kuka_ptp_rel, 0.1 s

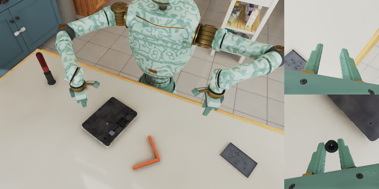R joints 96 42 -89 90 -128 105 -118, 561 -233 847, -1 0 -100, 73 68 -1, 24. L joints 141 76 -125 126 -114 104 -61, 408 347 930, 0 -1 -100, -97 -25 0, 34. Torso joints 227. Base. Camera 1014 247 1671, -59 -21 -78, -39 92 4

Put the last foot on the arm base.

R: PTP_REL {A1 0.10, A2 -4.14, A3 -0.31, A4 -5.41, A5 0.36, A6 -0.44, A7 -1.63}
R: GRIP(21.3)
L: PTP_REL {A1 1.20, A2 2.23, A3 -0.01, A4 -0.89, A5 -1.74, A6 2.88, A7 -2.84}
